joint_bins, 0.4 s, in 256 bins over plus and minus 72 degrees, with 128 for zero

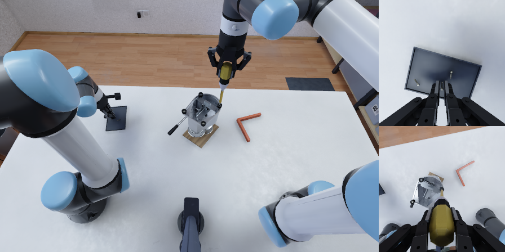R joints 25 -3 87 84 90 35, 425 -103 385, -2 -1 -100, -18 -98 1, 34. L joints -23 5 137 142 81 -89, 474 412 41, 6 -14 -99, -91 -41 0, 8. Camera -91 2 850, 53 2 -85, 3 -100 0

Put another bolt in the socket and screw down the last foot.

128 128 130 130 128 128 73 128 131 129 132 128 128 27
